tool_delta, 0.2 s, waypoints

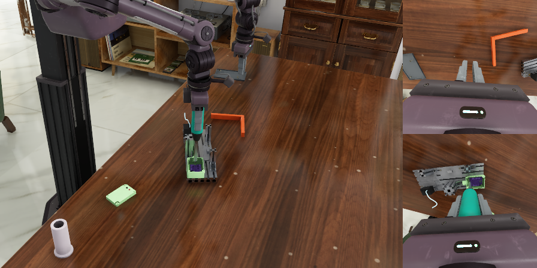R 17 679 1113, 0 100 0, 9 0 -100, 36. L 191 700 1563, 0 100 0, -37 0 -93, 12. Base. Camera 873, 2 54 84, 100 -4 0

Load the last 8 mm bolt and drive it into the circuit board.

R504500497500500500490 L500500500 B500500500
